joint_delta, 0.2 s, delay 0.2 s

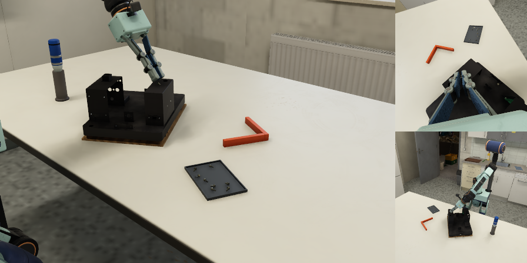R joints -43 43 -47 100 -11 49 98, 537 -92 169, 4 -62 -79, -100 -6 0, 7. Torso joints 308. Base. Camera -203 -953 514, 66 62 -42, 69 -73 0

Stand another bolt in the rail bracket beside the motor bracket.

R381677430472426550650493 B500500500
